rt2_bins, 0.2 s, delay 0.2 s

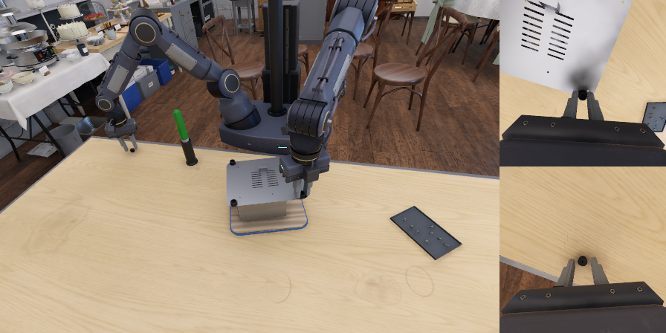R 288 -584 24, 0 0 -100, 50 -86 0, 30. L 527 170 147, 0 -1 -100, -54 84 0, 17. Camera 1000 199 657, -71 -25 -66, -26 96 -8

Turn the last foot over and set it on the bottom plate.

0 129 128 127 128 128 128 185 128 128 128 128 128 128 229
